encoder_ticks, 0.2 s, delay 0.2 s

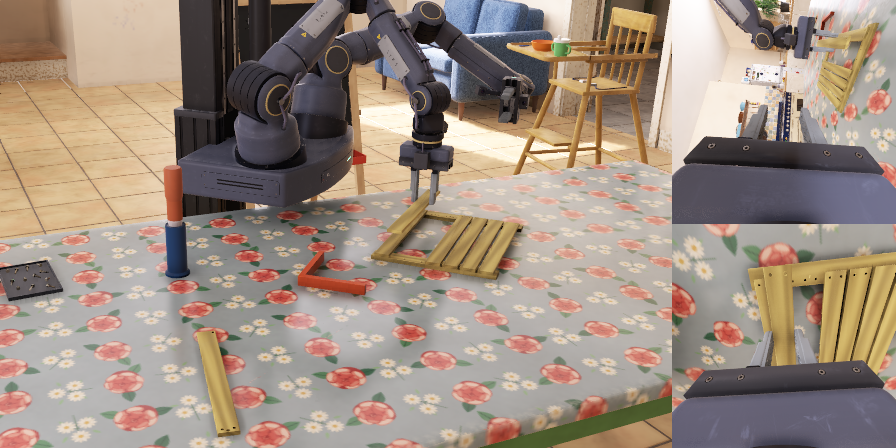R joints -64 71 -63 112 59 47 64, 403 -78 831, 0 -1 -100, 100 -4 0, 30. L joints 50 61 38 72 31 86 -30, 522 226 981, 0 -100 0, -1 0 -100, 46. Torso joints 512. Base. Camera 802 -1833 1446, -30 88 -36, 94 33 2
1318,2852,1326,3325,2721,2587,2779,30,2612,2738,2479,2862,2399,3026,1704,46,512,0,0,2048

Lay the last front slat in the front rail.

1414,2891,1349,3233,2721,2584,2767,21,2613,2738,2479,2862,2399,3026,1704,46,512,0,0,2048
